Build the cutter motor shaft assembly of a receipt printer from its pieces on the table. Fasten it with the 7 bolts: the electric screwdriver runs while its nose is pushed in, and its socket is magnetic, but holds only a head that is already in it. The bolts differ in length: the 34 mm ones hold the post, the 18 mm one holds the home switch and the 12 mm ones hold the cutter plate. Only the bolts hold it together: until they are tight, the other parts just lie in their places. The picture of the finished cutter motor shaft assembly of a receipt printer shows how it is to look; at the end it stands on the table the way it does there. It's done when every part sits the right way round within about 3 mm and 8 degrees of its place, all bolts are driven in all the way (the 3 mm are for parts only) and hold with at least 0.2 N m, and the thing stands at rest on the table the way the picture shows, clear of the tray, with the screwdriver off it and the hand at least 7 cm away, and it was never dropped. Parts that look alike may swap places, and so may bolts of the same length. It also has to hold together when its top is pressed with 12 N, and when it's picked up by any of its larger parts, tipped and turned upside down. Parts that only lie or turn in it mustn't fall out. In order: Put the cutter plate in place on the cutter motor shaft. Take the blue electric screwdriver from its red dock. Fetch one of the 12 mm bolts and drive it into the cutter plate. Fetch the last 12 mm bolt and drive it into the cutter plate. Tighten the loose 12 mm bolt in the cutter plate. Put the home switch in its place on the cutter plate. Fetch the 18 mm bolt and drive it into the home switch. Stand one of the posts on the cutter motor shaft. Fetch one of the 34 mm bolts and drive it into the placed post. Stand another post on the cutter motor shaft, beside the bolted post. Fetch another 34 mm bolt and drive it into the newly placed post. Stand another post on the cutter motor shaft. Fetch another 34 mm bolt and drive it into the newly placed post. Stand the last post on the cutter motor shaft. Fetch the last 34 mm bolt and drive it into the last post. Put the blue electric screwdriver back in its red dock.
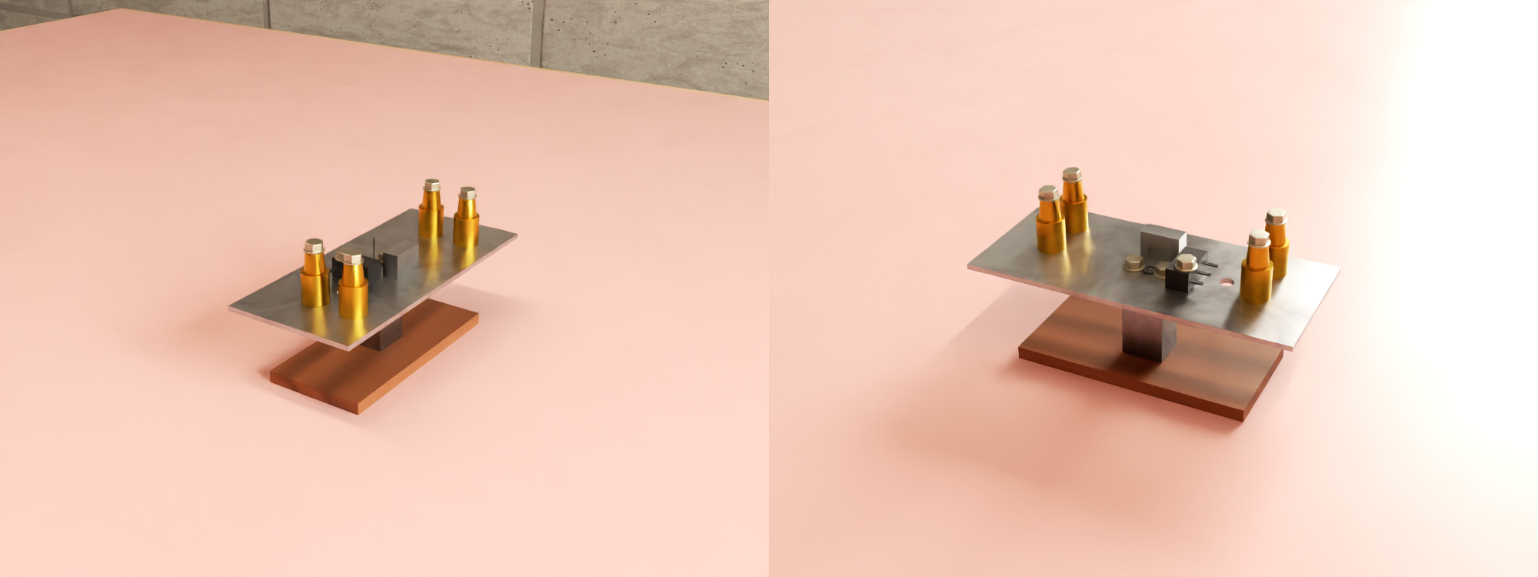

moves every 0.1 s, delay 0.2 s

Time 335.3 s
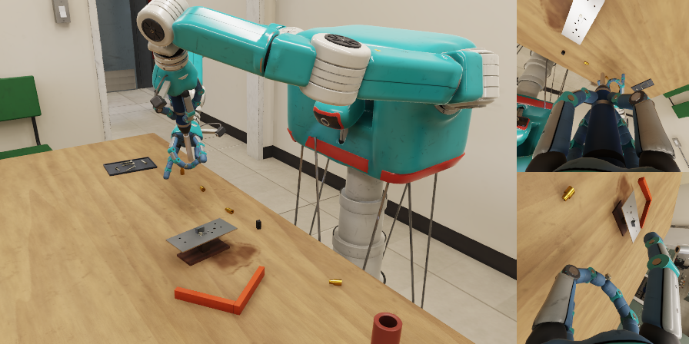C522 R451610524499568427426451455000t500495611i576500622m500506611r425500622e454537626 L459561479501587550416528453023t500517621i518500622m500480622r481500622e526531435

R501499504492519477500 Li463506469m498537470r539505466
R500499504492518476500 Li463506469m498537470r539505466
R501499502492518475500 L501497501i463506469m498537470r539505466
R502498499492518475500 Li463506469m498537470r539505466
R508499490493515478500 Li463506469m498537470r539505466
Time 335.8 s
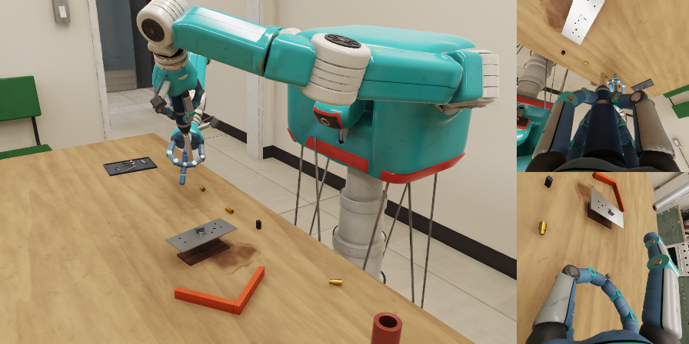C522 R451610526499558418401487492000t500495611i576500622m500506611r425500622e458543633 L459561479501587550416528453023t500517621i518500622m500480622r481500622e526531435

R515499475495511483500 Li463506469m498537470r539505466
R516502467497507488500e499550486 Li463506469m498537470r539505466
R511506468498503495500 Li463506469m498537470r539505466
R506508474 Li463506469m498537470r539505466
R503507482 Li463506469m498537470r539505466
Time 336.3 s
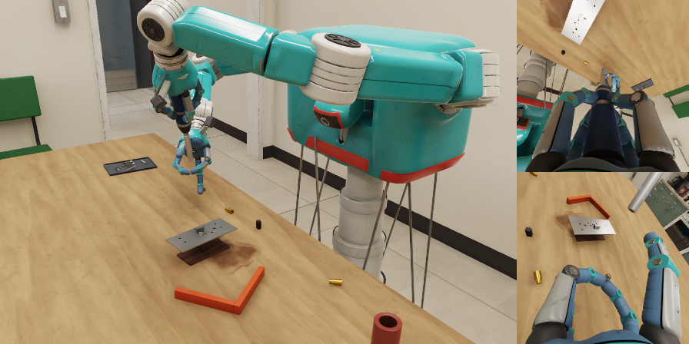C522 R456611515499550413403520513000t500495611i576500622m500506611r425500622e460563632 L459561480501587550416528453023t500517621i518500622m500480622r481500622e526531435

R501503490 Li463506469m498537470r539505466
Li463506469m498537470r539505466
R501499500 Li463506469m498537470r539505466
Li463506469m498537470r539505466
Li463506469m498537470r539505466
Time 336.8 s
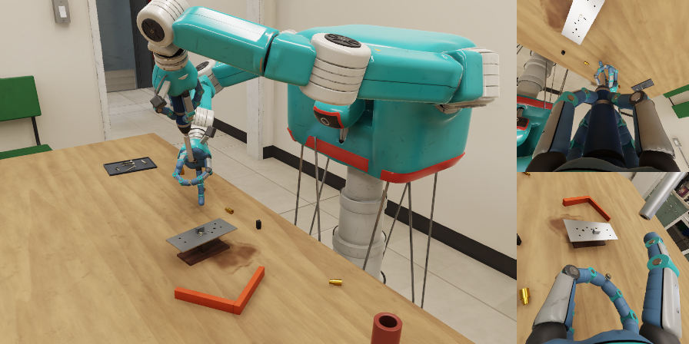C522 R457614508499550413403520513000t500495611i576500622m500506611r425500622e459573625 L459561480501587550416528453023t500517621i518500622m500480622r481500622e526531435

Li463506469m498537470r539505466
Li463506469m498537470r539505466
Li463506469m498537470r539505466
Li463506469m498537470r539505466
Li463506469m498537470r539505466
Li463506469m498537470r539505466
Li463506469m498537470r539505466
Li463506469m498537470r539505466
Li463506469m498537470r539505466
Li463506469m498537470r539505466
Li463506469m498537470r539505466
Li463506469m498537470r539505466
Li463506469m498537470r539505466
Li463506469m498537470r539505466
Li463506469m498537470r539505466
Li463506469m498537470r539505466
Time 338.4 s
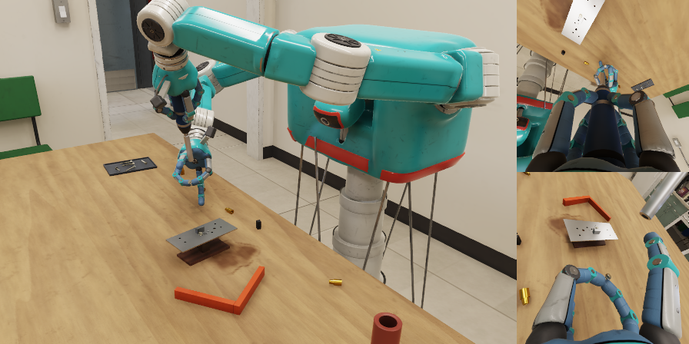C522 R457614508499550413403520513000t500495611i576500622m500506611r425500622e459573625 L459561480501587550416528453023t500517621i518500622m500480622r481500622e526531435

Li463506469m498537470r539505466
Li463506469m498537470r539505466
Li463506469m498537470r539505466
Li463506469m498537470r539505466
Li463506469m498537470r539505466
Li463506469m498537470r539505466
Li463506469m498537470r539505466
Li463506469m498537470r539505466
Li463506469m498537470r539505466
Li463506469m498537470r539505466
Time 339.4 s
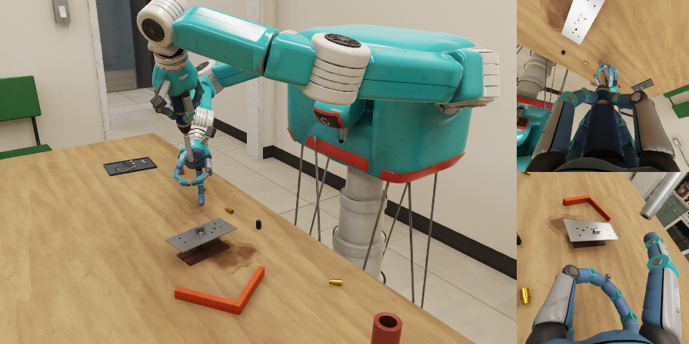C522 R457614508499550413403520513000t500495611i576500622m500506611r425500622e459573625 L459561480501587550416528453023t500517621i518500622m500480622r481500622e526531435

L501500501500498498500i463506469m498537470r539505466
L501505503500493496500i463506469m498537470r539505466
L501512506500487493500i463506469m498537470r539505466
L501518508500482489500i463506469m498537470r539505466
L501520509500481488500i463506469m498537470r539505466
L501519509500482489500i463506469m498537470r539505466
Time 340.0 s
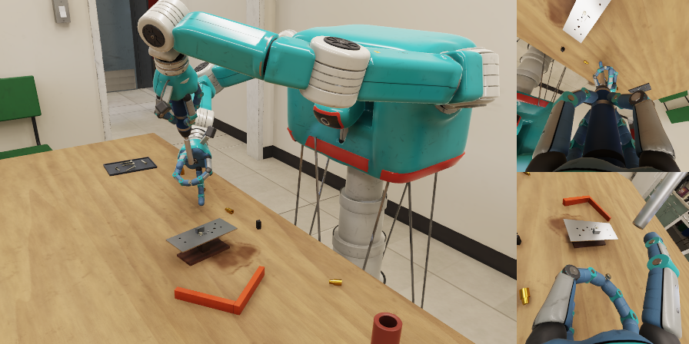C522 R457614508499550413403520513000t500495611i576500622m500506611r425500622e459573625 L459564481501587550424533445023t500517621i518500622m500480622r481500622e526533435

L501514508499486492500i463506469m498537470r539505466
L501509506500492496500i463506469m498537470r539505466
L500504504500497499500i463506469m498537470r539505466
L501501502i463506469m498537470r539505466
L501498501500500500500i463506469m498537470r539505466
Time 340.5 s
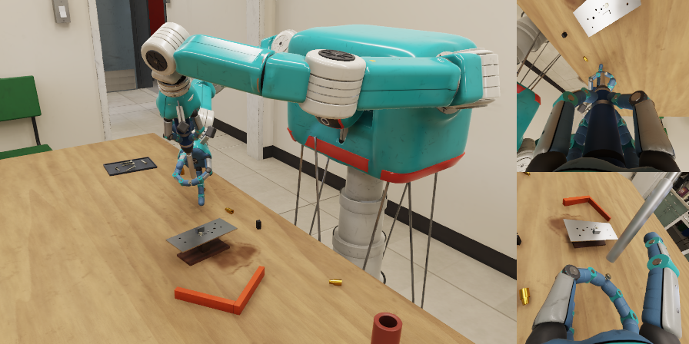C522 R457614508499550413403520513000t500495611i576500622m500506611r425500622e459573625 L459574485502586550449544426023t500517622i518500622m500480622r481500622e526537435

L501497500i463506469m498537470r539505466
Rt500505496 Li463506469m498537470r539505466
Li463506469m498537470r539505466
Li463506469m498537470r539505466
Li463506469m498537470r539505466
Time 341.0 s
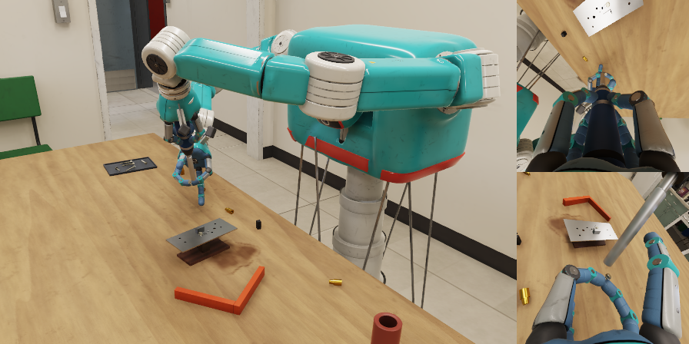C522 R457614508499550413403520513000t500495611i576500622m500506611r425500622e459573625 L459575485502586550449544426023t500517622i518500622m500480622r481500622e526538435

Li463506469m498537470r539505466
Li463506469m498537470r539506466
Li463506469m498537470r539506466
Li463506469m498537470r539506466
Li463506469m498537470r539506466
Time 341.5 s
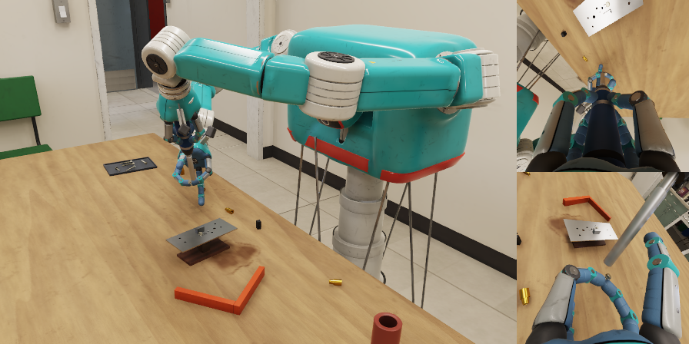C522 R457614508499550413403520513000t500495611i576500622m500506611r425500622e459573625 L459575485502586550449544426023t500517622i518500622m500480622r481500622e526538435

Li463506469m498537470r539506466
Li463506469m498537470r539506466
Li463506469m498537470r539506466
Li463506469m498537470r539506466
Li463506469m498537470r539506466
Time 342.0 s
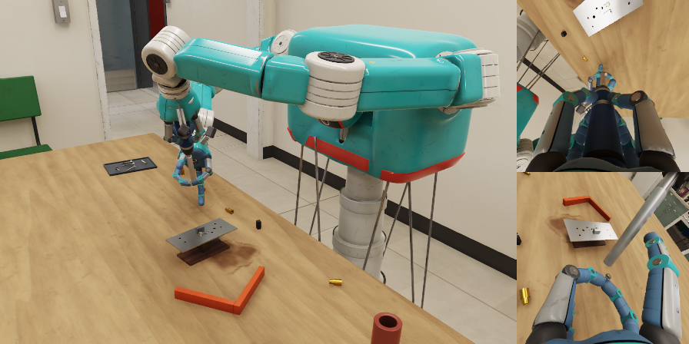C522 R457614508499550413403520513000t500495611i576500622m500506611r425500622e459573625 L459575485502586550449544426023t500517622i518500622m500480622r481500622e526538435

Li463506469m498537470r539506466
Li463506469m498537470r539506466
Li463506469m498537470r539506466
Li463506469m498537470r539506466
Li463506469m498537470r539506466
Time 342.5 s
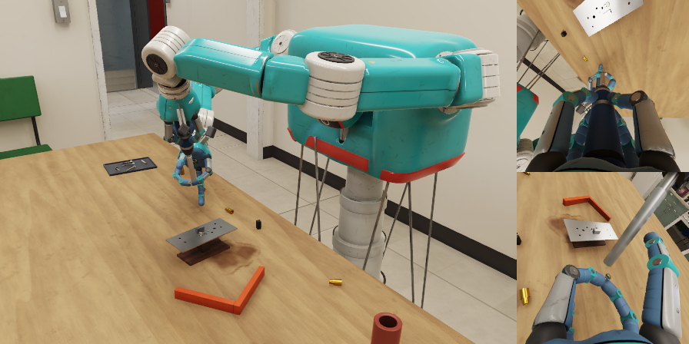C522 R457614508499550413403520513000t500495611i576500622m500506611r425500622e459573625 L459575485502586550449544426023t500517622i518500622m500480622r481500622e526538435

Li463506469m498537470r539506466
Li463506469m498537470r539506466
Li463506469m498537470r539506466
Li463506469m498537470r539506466
Li463506469m498537470r539506466
Li463506469m498537470r539506466
Li463506469m498537470r539506466
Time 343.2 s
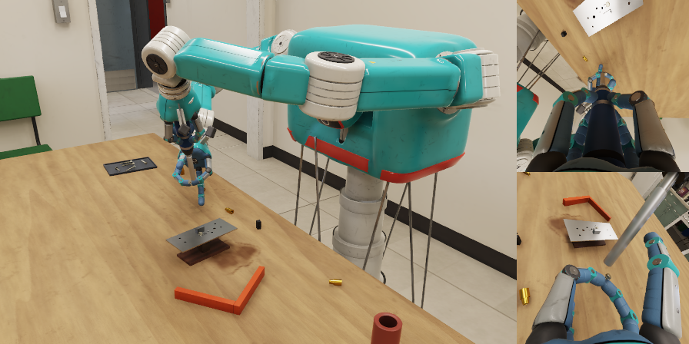C522 R457614508499550413403520513000t500495611i576500622m500506611r425500622e459573625 L459575485502586550449544426023t500517621i518500622m500480622r481500622e526538435

Li463506469m498537470r539506466
Li463506469m498537470r539506466
L499498501i463506469m498537470r539506466
L497499501i463506469m498537470r539506466
L496499502i463506469m498537470r539506466
L496500503i463506469m498537470r539506466
L497500503i463506469m498537470r539506466
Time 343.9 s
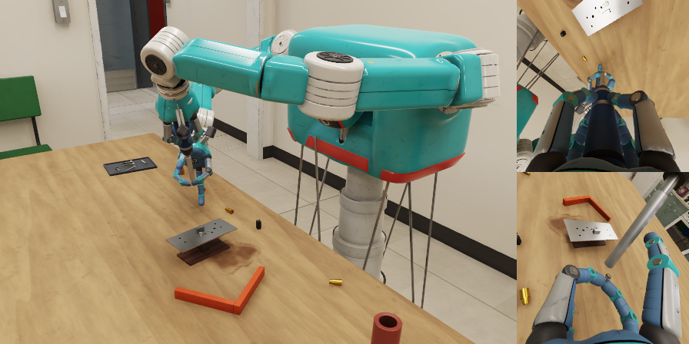C522 R457614508498550413403520513000t500495611i576500622m500506611r425500622e459573625 L458576486502586550449544426023t500517621i518500622m500480622r481500622e525538436

R501497501 L499500503i463506469m498537470r539506466
L500499502i463506469m498537470r539506466
L501500502i463506469m498537470r539506466
Li463506469m498537470r539506466
L501499501i463506469m498537470r539506466
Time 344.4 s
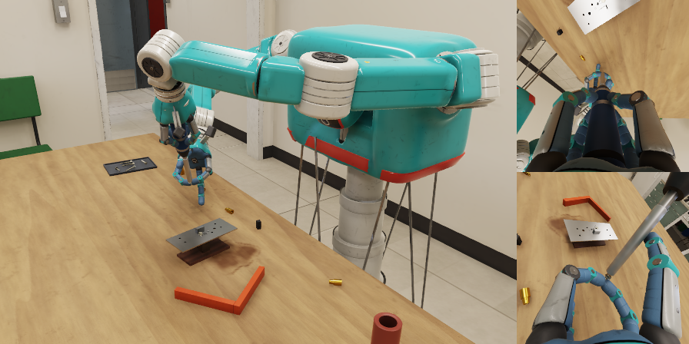C522 R457614508499550413403520513000t500495611i576500622m500506611r425500622e459573625 L456577487502586550449544426023t500517621i518500622m500480622r481500622e524538439

R500498500 L501499501i463506469m498537470r539506466
Li463506469m498537470r539506466
L500498501i463506469m498537470r539506466
L500498501i463506469m498537470r539506466
Li463506469m498537470r539506466
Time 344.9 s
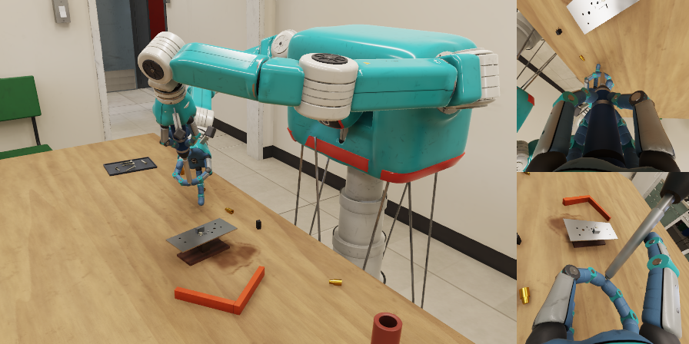C522 R457614508498550413403520513000t500495611i576500622m500506611r425500622e459573625 L456578487502586550449544426023t500517621i518500622m500480622r481500622e524539439

L500498501i463506469m498537470r539506466
Li463506469m498537470r539506466
L500498501i463506469m498537470r539506466
L500498501499499500500i463506469m498537470r539506466
L500498501499496498500i463506469m498537470r539506466
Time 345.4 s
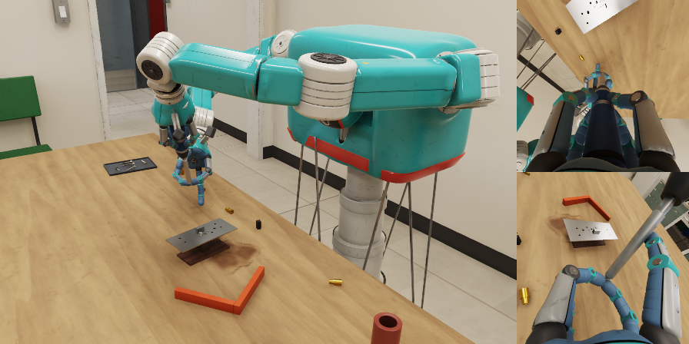C522 R457614508498550413403520513000t500495611i576500622m500506611r425500622e459573625 L456578487502586551449544426023t500517621i518500622m500480622r481500622e524539439

L501498501500493496500t500471479i463506469m498537470r539506466
L501499501500492495500i463506469m498537470r539506466
L501499500500491496500t500472480i463506469m498537470r539506466
L501498501499491496500i463506468m498537470r539506466
L501498500499492496500i463506469m498537470r539506466
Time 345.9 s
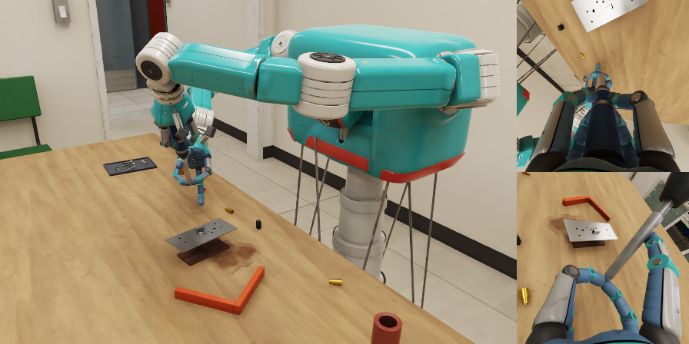C522 R457614508499550413403520513000t500495611i576500622m500506611r425500622e459573625 L455578488503586550458547422023t500517621i518500622m500480622r481500622e523539440

Rm500491493 L501498500500493496500t500471479i463506469m498537470r539506466
L501498500500492496500i463506469m498537470r539506466
L501498501499492496500t500472480i463506469m498537470r539506466
L501498501499494497500i463506469m498537470r539506466
Li463506469m498537470r539506466
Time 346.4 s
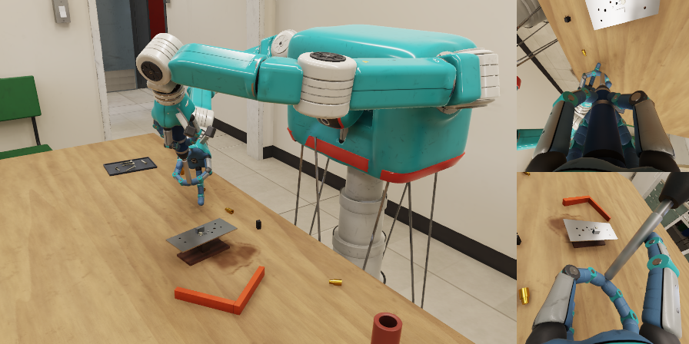C522 R457614508499550413403520513000t500495611i576500622m500506611r425500622e459573625 L456578488502586551475549417023t500517621i518500622m500480622r481500622e524538440

L502498500500499500500i463506469m498537470r539506466
Li463506469m498537470r539506466
L502498501i463506469m498537470r539506466
L502498501i463506469m498537470r539506466
Li463506469m498537470r539506466
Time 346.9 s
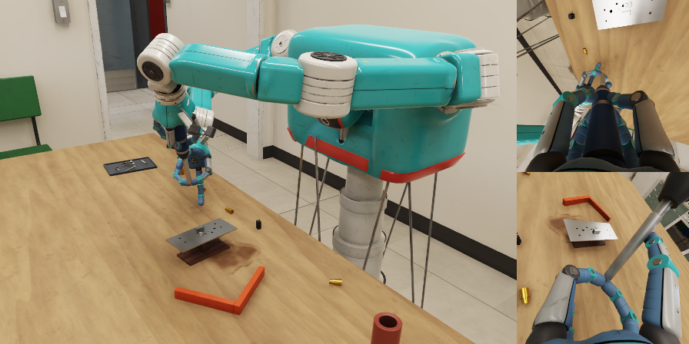C522 R457614508499550413403520513000t500495611i576500622m500506611r425500622e459573625 L456578488502586550481550415023t500517621i518500622m500480622r481500622e524538439

Li463506469m498537470r539506466
Li463506469m498537470r539506466
Li463506469m498537470r539506466
Li463506469m498537470r540506466
Rm500492494 Li463506469m498537470r540506466
Rt500503497m500494495 Li463506469m498537470r540506466
Rm500495496r499500500 Li463506469m498537470r539506466
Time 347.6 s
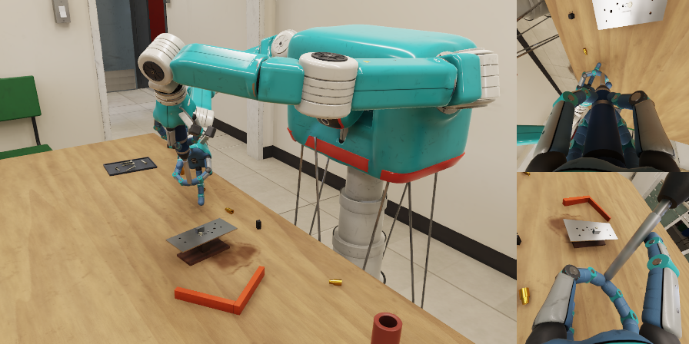C522 R457614508499550413403520513000t500495611i576500622m500506611r425500622e459573625 L456578488502586550481550415023t500517621i518500622m500480622r481500622e524538439

Rt500502498i502500499m500495497r498500499 Li463506469m498537470r539506466
Ri504500498m500496497r496500498 Li463506469m498537470r539506466
Ri506500497r495500498 Li463506469m498537470r539506466
Ri506500497m500497497r494500497 Li463506469m498537470r539506466
Ri506500497m500497498r494500497 Li463506469m498537470r539506466
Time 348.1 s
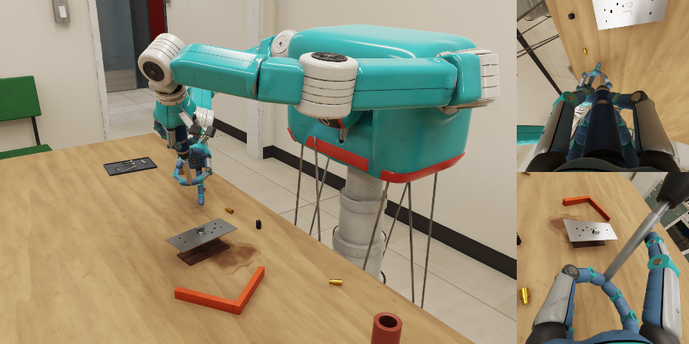C522 R457614508499550413403520513000t500494611i577500621m500506611r423500621e459573625 L456579488502586550481550415023t500517621i518500622m500480622r481500622e524538439

Ri505500497r495500497 L501497500i463506469m498537470r539506466
Rt500502499 L501496500i463506469m498537470r539506466
Ri503500498r497500498 L501494499i463506469m498537470r539506466
L501492497i463506469m498537470r540506466
Rt500502498i502500499r498500499 L501491496i463506469m498537470r540506466
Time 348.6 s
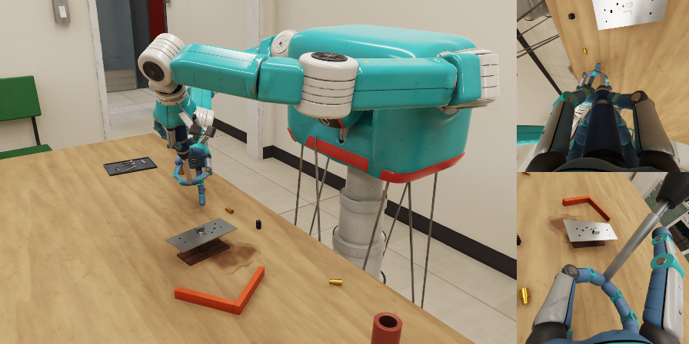C522 R457614508499550413403520513000t500494611i585500617m500507611r415500617e459573625 L456578488502586550481550415023t500517621i518500622m500480622r481500622e524538439

L501490497i463506469m498537470r539506466
Ri501500499 L501490497i463506469m498537470r539506466
R501499501 Li463506469m498537470r539506466
Rr499500500 L501496500i463506469m498537470r539506466
Li463506469m498537470r539506466
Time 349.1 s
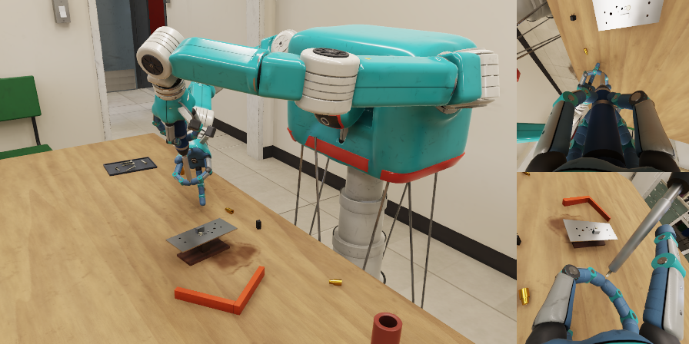C522 R457614508499550413403520513000t500495611i587500616m500505610r413500616e459573625 L456575486502586550481550415023t500517622i518500622m500480622r481500622e524536438

Ri501500500 Li463506469m498537470r539506466
Rr498500498 Li463506469m498537470r539506466
Rr497500498 Li463506469m498537470r539506466
Li463506469m498537470r539506466
Rr501500500 Li463506469m498537470r539506466
Ri501500499r501500500 Li463506469m498537470r540506466
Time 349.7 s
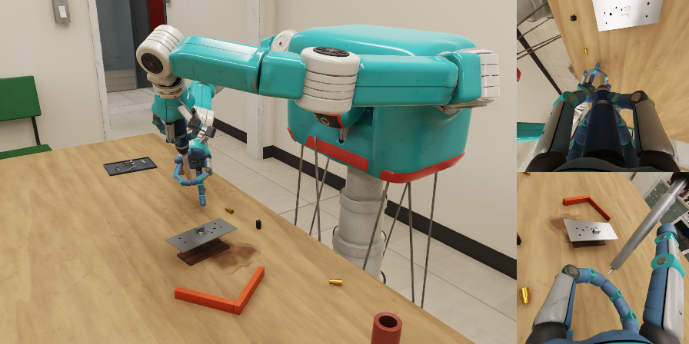C522 R457614508498550413403520513000t500495610i588500615m500505610r411500614e459573625 L456575486502587550481550415023t500517622i518500622m500480622r481500622e524536438

Li463506469m498536470r540506466
Rr501500501 Li463506469m498536470r539506466
Ri499500500r501500501 Li463506469m498536470r539506466
Li463506468m498536470r539506465
Li463506468m498536470r540506465
Li463506468m498536470r539506465
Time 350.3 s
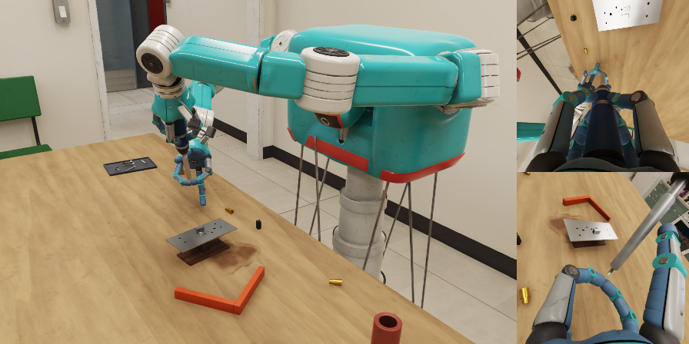C522 R457614508499550413403520513000t500495610i588500615m500505610r411500614e459573625 L456575486502587550481550415023t500517622i518500622m500481622r481500622e524536438

Ri501500500 Li463506468m498536470r539506465
Li463506468m498536470r539506465
Li463506468m498536470r539506465
Li463506468m498536470r539506465
Li463506468m498536470r539506465
Li463506468m498536470r539506465
Li463506468m498536470r539506465
Li463506468m498536470r539506465
Li463506468m498536470r540506465
Li463506468m498536470r540506465
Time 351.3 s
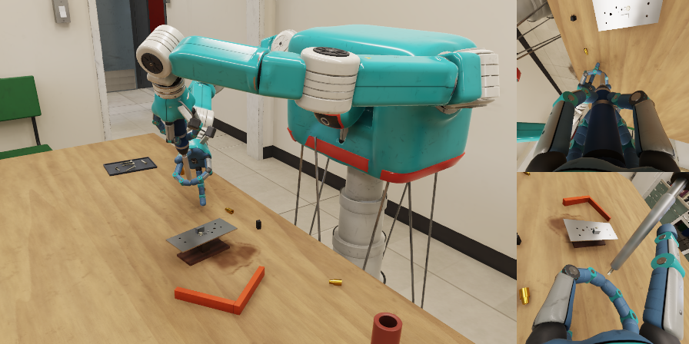C522 R457614508499550413403520513000t500495610i588500615m500505610r412500615e459573625 L456575486502587550481550415023t500517622i518500622m500481622r481500622e524536438

Li463506468m498536470r539506465
Li463506468m498536470r539506465
Li463506468m498536470r539506465
Li463506468m498536470r540506465
Li463506469m498536471r540506466
Li463506469m498536471r540506466
Li463506469m498536471r540506466
Li463506469m498536471r540506466
Li463506469m498536471r540506466
Li463506469m498536471r540506466
Li463506469m498536471r540506466
Li463506469m498536471r540506466
Li463506469m498536471r540506466
Li463506469m498536471r540506466
Li463506469m498536471r540506466
